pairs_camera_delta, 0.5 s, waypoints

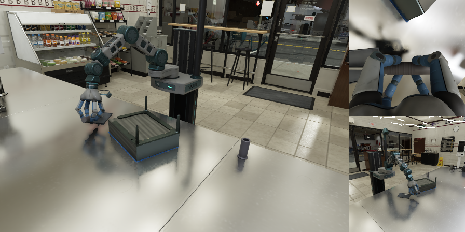R -453 12 1217, -10 99 8, -77 -3 -64, 43, tips 0 -32 155, 31 0 156, 0 31 156, -30 0 155. Base. Camera 1358, 5 -91 -41

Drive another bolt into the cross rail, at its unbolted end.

position x=+6 y=-1 z=+1 rotation rx=-0.1 ry=-1.9 rz=-1.3 grip=-15 thumb thumb_x=+1 thumb_y=+18 thumb_z=-7 index index_x=-35 index_y=+1 index_z=-20 middle middle_x=+8 middle_y=-33 middle_z=-18 ring ring_x=+28 ring_y=+1 ring_z=-15 | base forward=+0 left=+0 turn_left=+0.0
